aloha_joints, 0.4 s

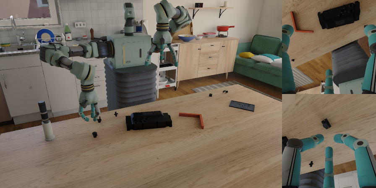R joints 108 60 -116 98 -111 94 -28, 485 -388 110, 0 1 -100, -82 -58 0, 25, tips 0 -21 147, 17 10 147, -18 10 147. L joints 124 2 -102 62 -96 120 -73, 518 -19 361, 0 0 -100, 0 -100 0, 142, tips 0 82 147, 71 -41 147, -71 -41 147. Torso joints 283. Base. Camera 1377 -513 625, -83 37 -41, 41 91 -1
[2.165, 0.040, -1.785, 1.077, -1.682, 2.099, -1.275, 1.00, 0.000, 0.082, 0.147, 0.071, -0.041, 0.147, -0.071, -0.041, 0.147, 1.887, 1.051, -2.021, 1.708, -1.930, 1.640, -0.495, 0.18, 0.000, -0.021, 0.147, 0.017, 0.010, 0.147, -0.018, 0.010, 0.147, 0.283, 0.000, 0.000, 0.000]

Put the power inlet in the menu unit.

[2.165, 0.040, -1.785, 1.077, -1.682, 2.099, -1.276, 1.00, 0.000, 0.082, 0.147, 0.071, -0.041, 0.147, -0.071, -0.041, 0.147, 1.774, 1.019, -2.014, 1.639, -1.935, 1.541, -0.472, 0.18, 0.000, -0.021, 0.147, 0.018, 0.010, 0.147, -0.018, 0.011, 0.147, 0.283, 0.000, 0.000, 0.000]
